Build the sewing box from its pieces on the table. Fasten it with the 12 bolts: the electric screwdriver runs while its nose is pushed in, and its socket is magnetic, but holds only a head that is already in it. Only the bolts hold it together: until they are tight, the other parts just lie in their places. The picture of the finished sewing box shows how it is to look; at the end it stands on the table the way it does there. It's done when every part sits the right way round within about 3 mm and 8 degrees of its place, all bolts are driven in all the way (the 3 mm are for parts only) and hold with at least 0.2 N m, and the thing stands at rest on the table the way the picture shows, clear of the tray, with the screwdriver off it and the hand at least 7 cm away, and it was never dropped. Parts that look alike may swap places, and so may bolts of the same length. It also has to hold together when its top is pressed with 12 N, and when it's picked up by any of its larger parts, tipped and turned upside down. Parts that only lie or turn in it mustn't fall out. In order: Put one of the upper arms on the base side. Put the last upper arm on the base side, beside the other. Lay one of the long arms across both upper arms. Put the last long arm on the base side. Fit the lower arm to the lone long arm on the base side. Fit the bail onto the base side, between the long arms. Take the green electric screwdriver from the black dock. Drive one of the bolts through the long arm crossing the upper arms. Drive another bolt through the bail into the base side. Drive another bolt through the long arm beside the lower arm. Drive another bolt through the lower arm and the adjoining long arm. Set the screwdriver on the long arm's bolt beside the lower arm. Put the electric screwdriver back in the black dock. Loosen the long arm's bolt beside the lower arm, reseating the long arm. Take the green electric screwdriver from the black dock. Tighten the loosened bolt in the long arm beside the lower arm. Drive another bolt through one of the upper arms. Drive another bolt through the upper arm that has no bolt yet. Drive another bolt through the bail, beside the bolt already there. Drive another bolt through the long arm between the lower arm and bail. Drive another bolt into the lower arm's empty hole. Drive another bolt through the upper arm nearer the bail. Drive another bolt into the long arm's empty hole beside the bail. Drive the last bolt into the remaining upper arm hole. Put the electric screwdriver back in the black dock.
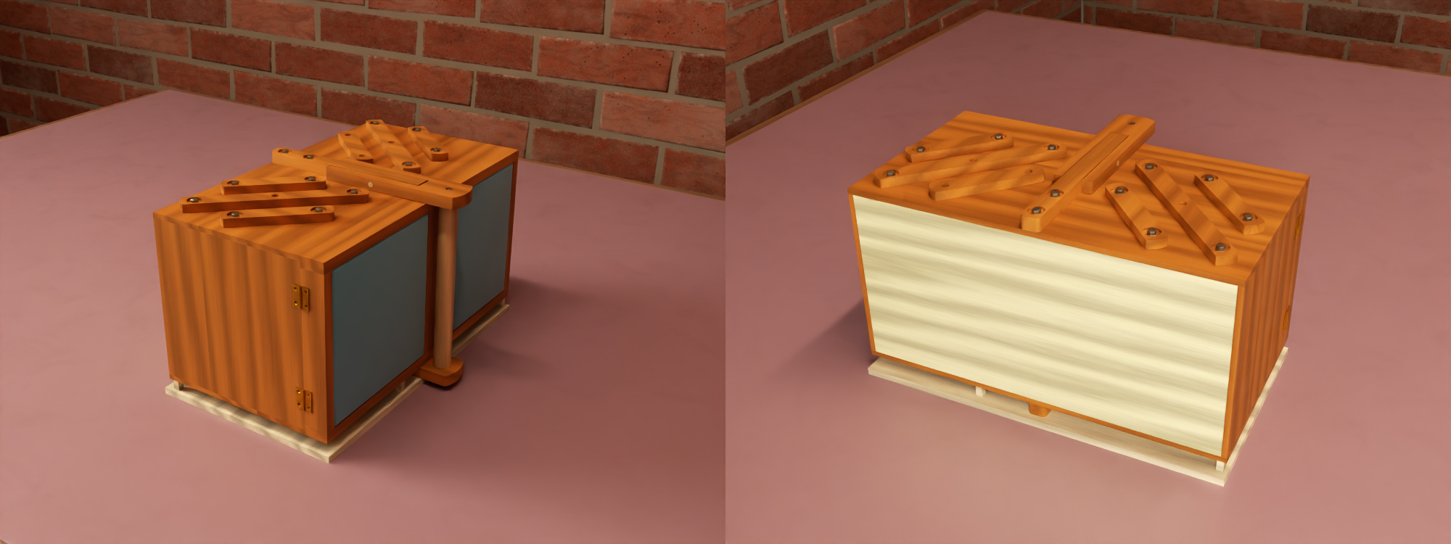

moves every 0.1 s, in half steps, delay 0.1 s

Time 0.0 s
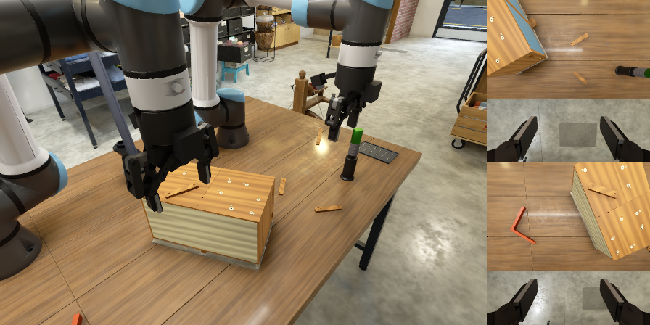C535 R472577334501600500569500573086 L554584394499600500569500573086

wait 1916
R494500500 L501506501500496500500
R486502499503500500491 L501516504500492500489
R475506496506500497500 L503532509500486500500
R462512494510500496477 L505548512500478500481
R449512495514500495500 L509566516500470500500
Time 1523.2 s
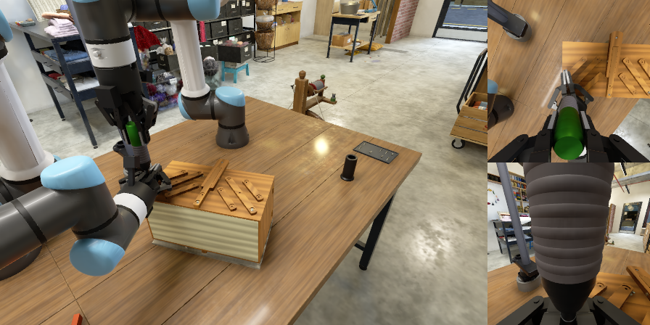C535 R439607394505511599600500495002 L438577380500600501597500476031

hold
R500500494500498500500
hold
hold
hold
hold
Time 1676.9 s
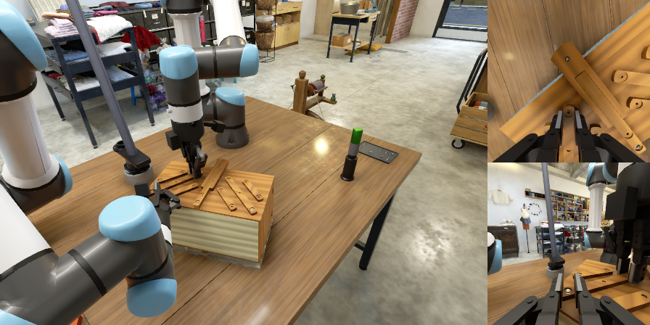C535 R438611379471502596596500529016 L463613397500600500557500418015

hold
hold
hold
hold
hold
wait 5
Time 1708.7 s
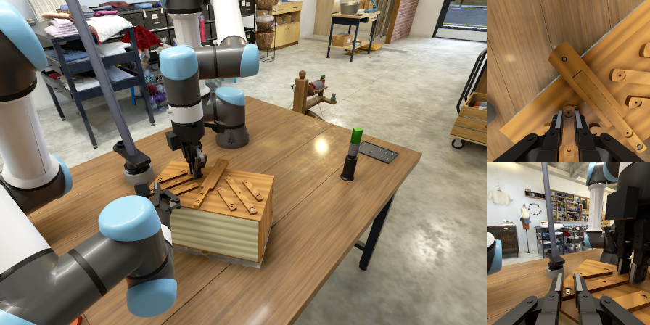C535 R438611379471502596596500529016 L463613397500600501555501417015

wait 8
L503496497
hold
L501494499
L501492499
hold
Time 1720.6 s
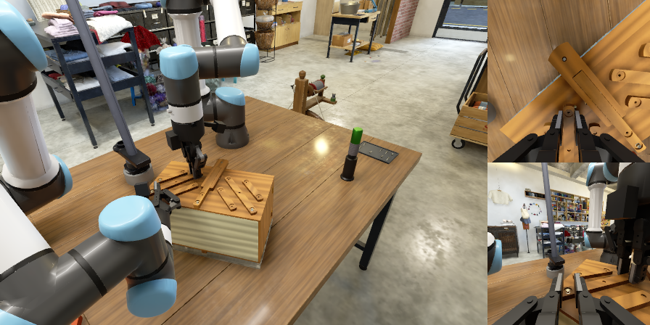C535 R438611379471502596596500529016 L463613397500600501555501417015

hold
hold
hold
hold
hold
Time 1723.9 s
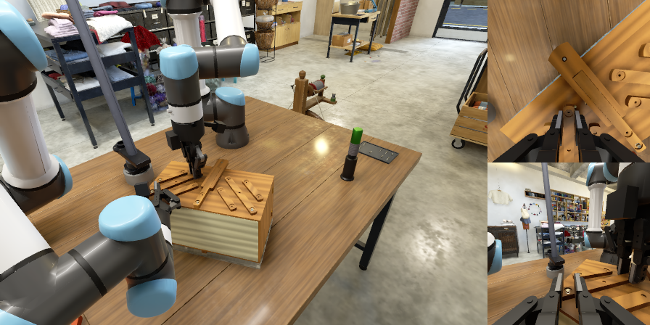C535 R438611379471502596596500529016 L463613397500600500555501417015

hold
hold
hold
hold
hold
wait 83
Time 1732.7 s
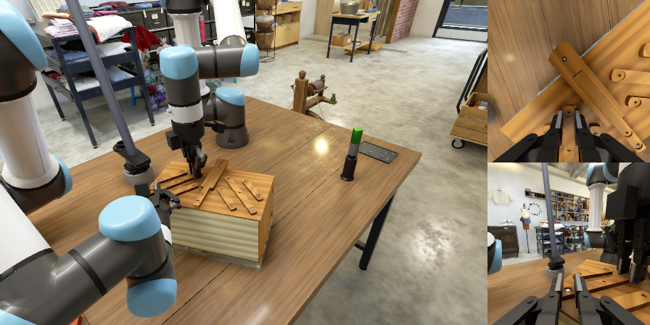C535 R438611379471502596596500529016 L463613397500600500555501417015

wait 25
R500500500500504500500
R499502499500510500500
R499502499500516500500
R499500501500518500500
R500500500500516500500
R499502499
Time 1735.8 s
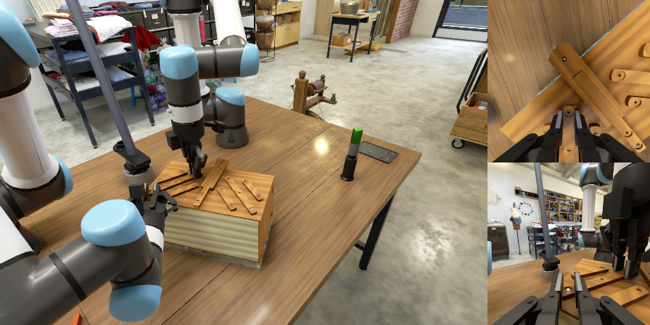C535 R438611379482502598598500518016 L463613397500600500555500417015

hold
R500502500
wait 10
R500500500500500500484
hold
hold
hold
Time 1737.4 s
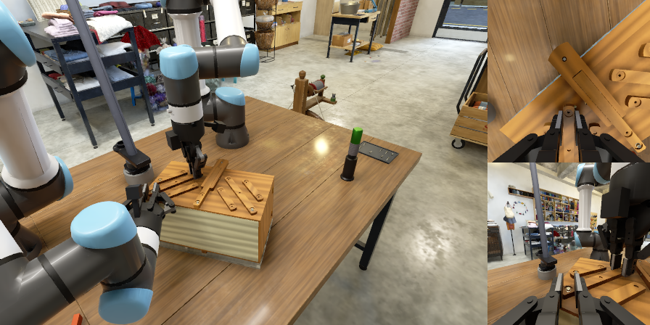C535 R438612379485502599599500515016 L463613397500600500555501417015

hold
hold
R500500500500502500500
hold
hold
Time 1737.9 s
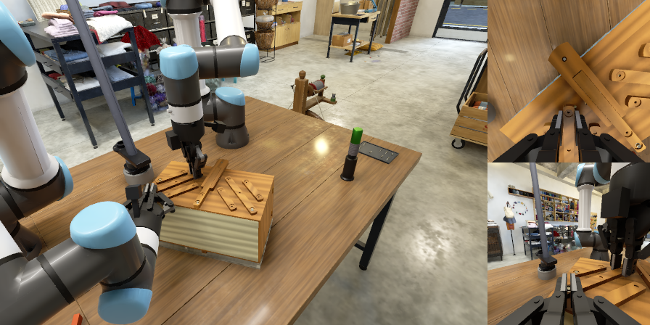C535 R438612379485502599599500515005 L463613397500600500555500417015

hold
hold
hold
hold
hold
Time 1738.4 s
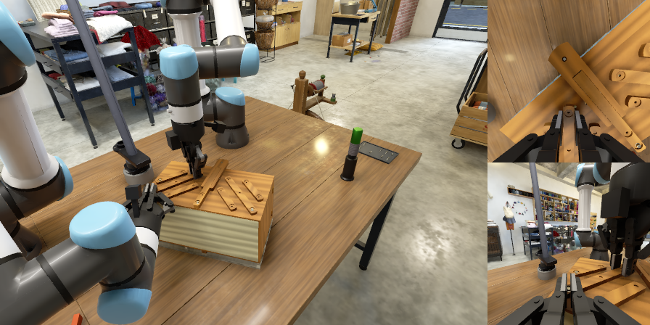C535 R438612379485502599599500515005 L463613397500600500555500417015

hold
hold
hold
hold
hold
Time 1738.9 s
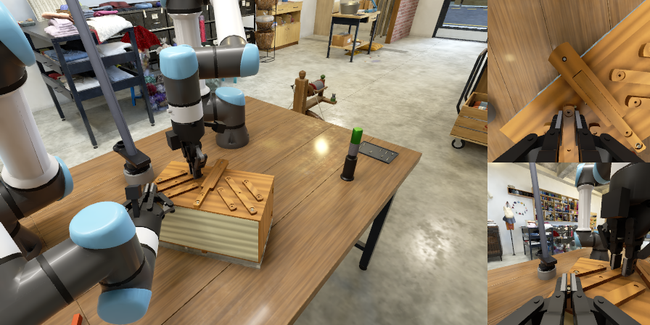C535 R438612379485502599599500515005 L463613397500600500555501417015

hold
hold
hold
hold
hold
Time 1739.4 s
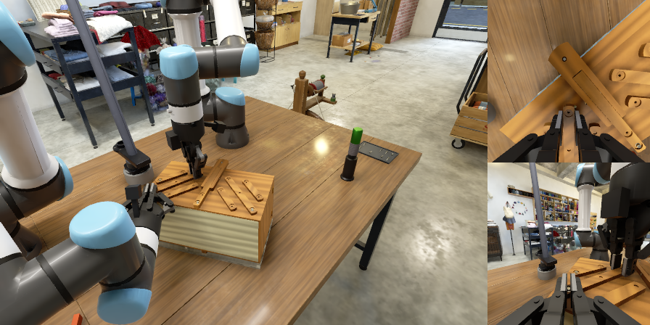C535 R438612379485502599599500515005 L463613397500600500555501417015

R500502500
R500504500
R500506500
R500508500500498500500
R500508500500496500500
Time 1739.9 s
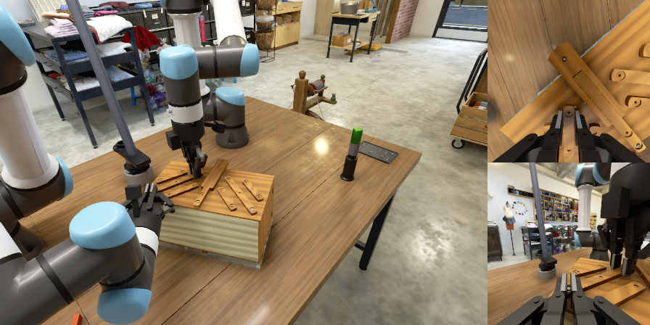C535 R438612379485502599599500515005 L463613397500600500555501417015

R500508500499494499500
R500508500499492499500
R499508501497492500500
R499508501497494500500
hold
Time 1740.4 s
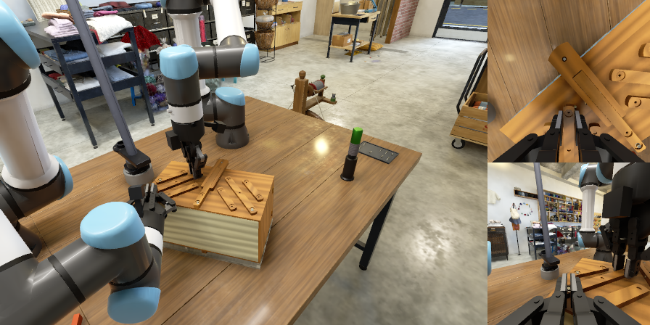C535 R438612379480502598598500520005 L463613397500600500555501417015

hold
hold
hold
hold
hold
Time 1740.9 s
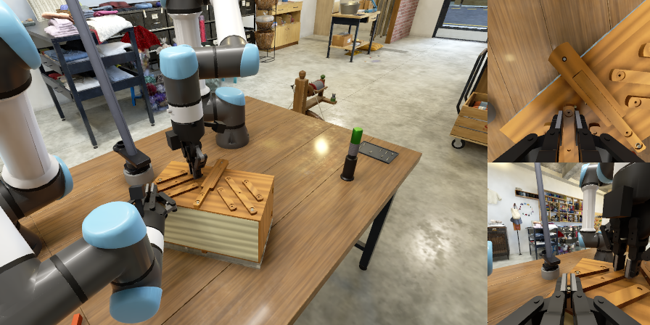C535 R438612379480502598598500520005 L463613397500600500555501417015

hold
hold
hold
hold
hold
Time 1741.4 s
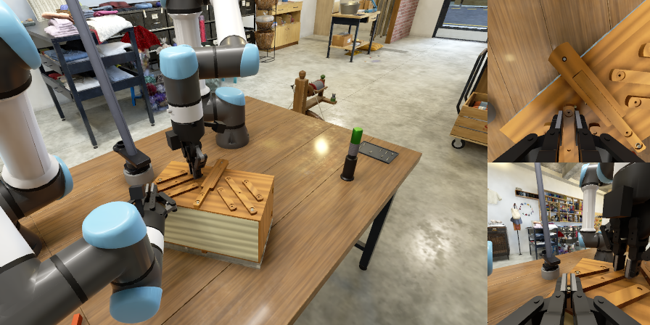C535 R438612379480502598598500520005 L463613397500600500555500417015

hold
hold
hold
hold
hold
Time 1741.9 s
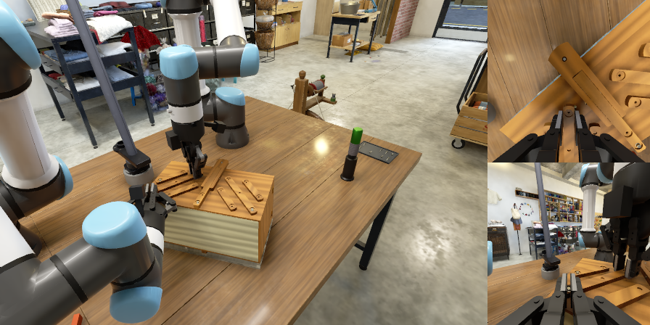C535 R438612379480502598598500520005 L463613397500600500555500417015

hold
hold
hold
hold
hold
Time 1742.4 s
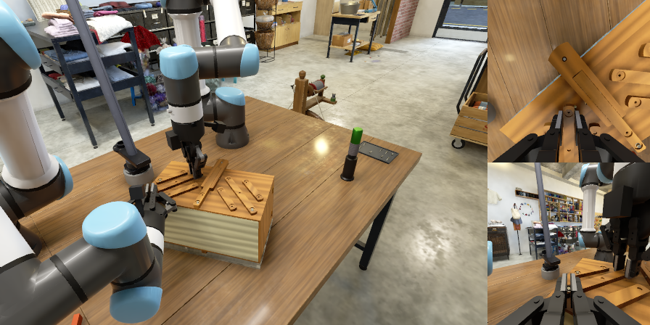C535 R438612379480502598598500520005 L463613397500600500555500417015

hold
hold
hold
hold
hold
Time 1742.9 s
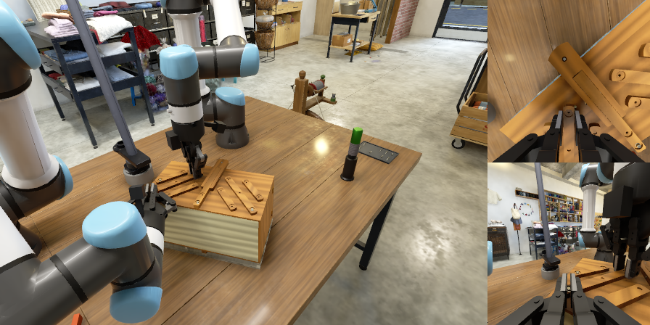C535 R438612379480502598598500520005 L463613397500600500555501417015

hold
hold
hold
hold
hold
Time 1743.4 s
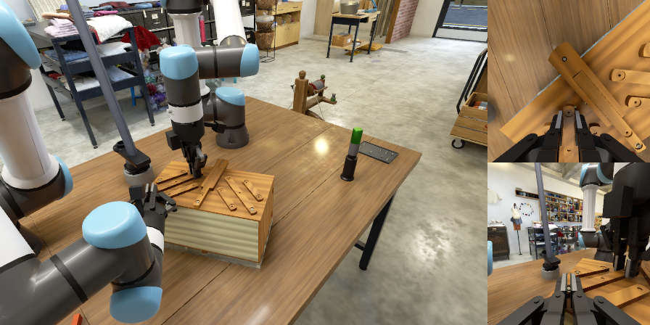C535 R438612379480502598598500520005 L463613397500600500555500417015

hold
hold
hold
hold
hold
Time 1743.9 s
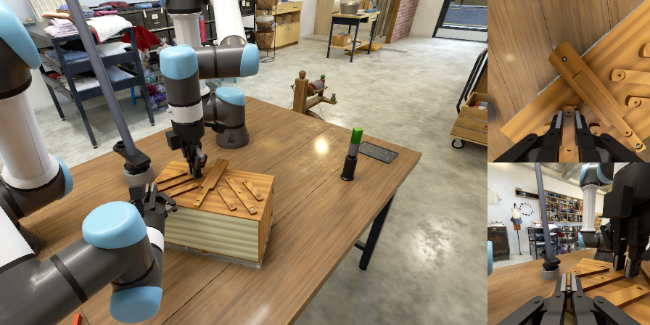C535 R438612379480502598598500520005 L463613397500600500555501417015

hold
hold
hold
hold
hold
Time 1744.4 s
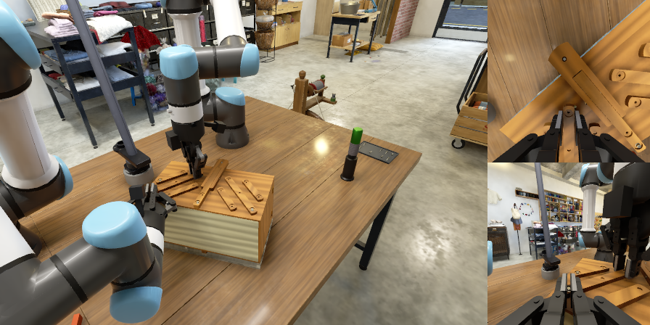C535 R438612379480502598598500520005 L463613397500600500555501417015

hold
hold
hold
hold
hold
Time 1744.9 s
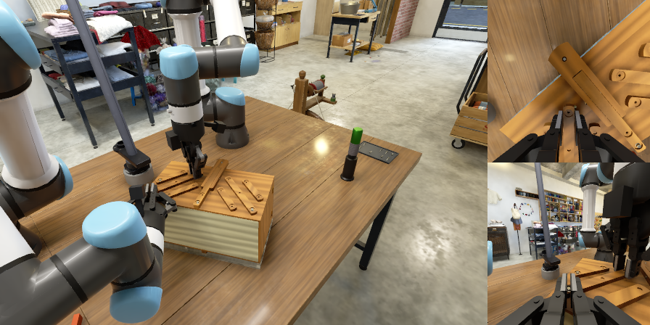C535 R438612379480502598598500520005 L463613397500600500555501417015

hold
hold
hold
hold
hold
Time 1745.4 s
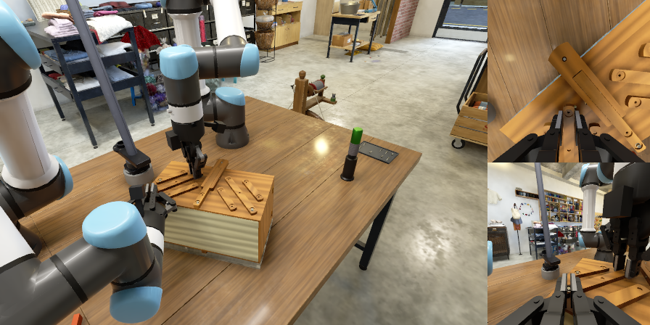C535 R438612379480502598598500520005 L463613397500600500555501417015

hold
L501500499
R499508501499496499500 L499500501499498499500
L497500506499494499500
R500508500 L495500507500492500500
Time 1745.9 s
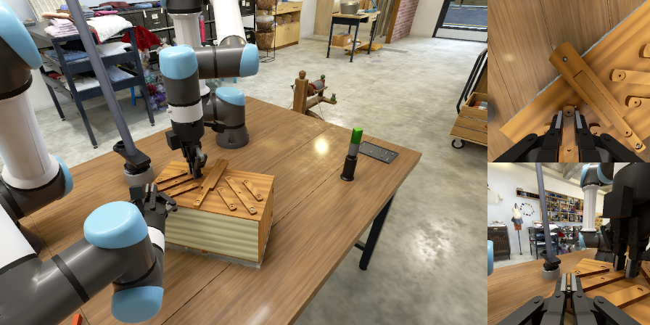C535 R438612379478502598598500522005 L463613397500600500557500418015

L495500507500492500500
hold
R500508500497498500500
L501502499501502501500
L503502497501504501500
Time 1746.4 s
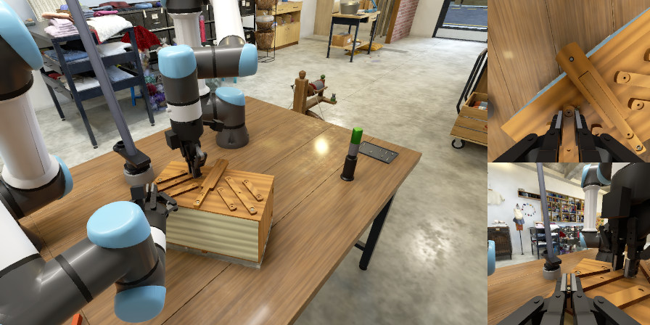C535 R438612379477501597597500523005 L462613398500600500559500419015

L505502493500506500500
L505502493500508500500
R501508501497496500500
hold
L499502501500498500500
